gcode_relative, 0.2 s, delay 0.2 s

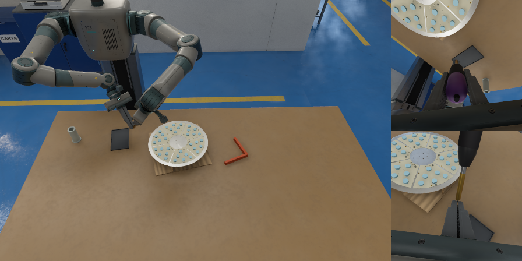R 548 166 113, 52 42 -74, 65 -76 3, 2. L 625 232 242, -43 -37 -82, 84 -50 -21, 35. Base. Camera 1496 468 1109, -67 2 -74, 3 100 0

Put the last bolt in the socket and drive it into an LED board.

T1 G91 G1 X0.0 Y-0.1 Z-0.5 A-0.1 B0.2 C0.0 S12.1
T2 G91 G1 X0.0 Y0.0 Z0.0 A0.0 B0.0 C0.0 S0.0
